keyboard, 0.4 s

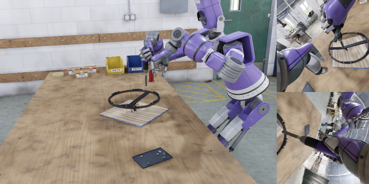R -13 307 1442, -78 39 -50, 56 6 -83, 0, tips 66 95 79, 21 40 86, 5 31 74, -11 24 55. L 92 364 1345, -1 100 0, 99 1 -13, 11, tips 15 -28 125, 15 -65 125, 7 -43 74, -10 -40 66. Base. Camera 646, -1 32 95, 100 4 0

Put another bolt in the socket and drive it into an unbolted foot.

L> x1 B 2 19 -0.1
